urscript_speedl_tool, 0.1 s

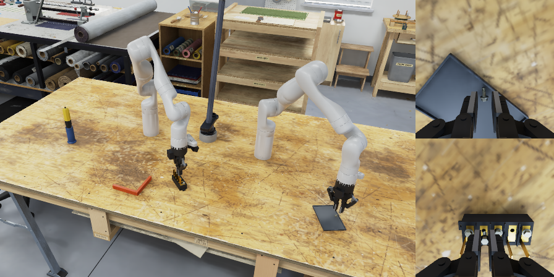R -102 1008 1346, 0 100 0, 46 0 -89, 8. L 591 1024 1135, 2 100 -2, 72 -3 -69, 16. Camera 1078, 2 53 85, 100 -3 0

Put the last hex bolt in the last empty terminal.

speedl(in_tool([0.000, 0.000, 0.000, 0.00, 0.00, 0.00]), a=5) # right
rq_move(254) # right
speedl(in_tool([-0.050, -0.015, 0.039, -0.43, 0.01, -0.20]), a=5) # left
rq_move(207) # left
